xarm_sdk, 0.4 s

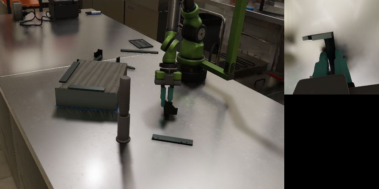R 303 237 32, 14 23 -96, 86 -52 0, 15. Camera 977 1098 604, -49 -75 -44, -85 52 5
arm.set_servo_cartesian([303.4, 236.8, 31.7, 179.9, -15.9, 58.9])
arm.set_gripper_position(133)

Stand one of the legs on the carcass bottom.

arm.set_servo_cartesian([324.1, 226.1, 61.3, 176.7, -9.7, 67.5])
arm.set_gripper_position(3)
